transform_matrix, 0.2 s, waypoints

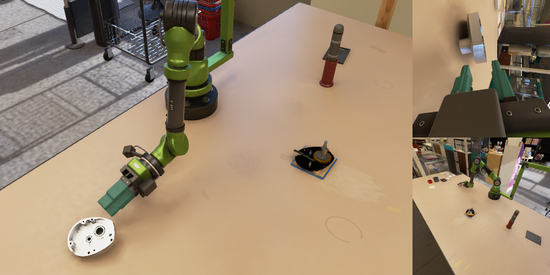R 160 -475 54, -11 -94 -31, 9 -32 94, 34. Camera 749 -820 841, -48 57 -66, 77 64 0
matrix: 0.989 0.094 -0.113 0.160 -0.078 -0.321 -0.944 -0.475 -0.125 0.942 -0.310 0.054; gripper: 0.034

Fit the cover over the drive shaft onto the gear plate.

matrix: 0.989 0.094 -0.113 0.159 -0.078 -0.321 -0.944 -0.477 -0.125 0.942 -0.310 0.053
